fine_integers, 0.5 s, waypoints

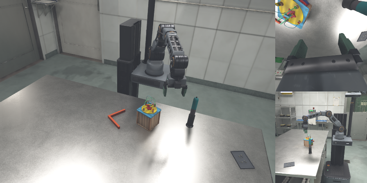R 303 -493 275, 0 -1 -100, 91 42 0, 94. Base. Camera 409 -1441 872, -27 80 -54, 94 35 5
30254,-49260,27469,16943,26399,-96,9400,0,0,0

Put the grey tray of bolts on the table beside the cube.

30286,-49258,27459,16948,26402,-101,9400,15148,0,1
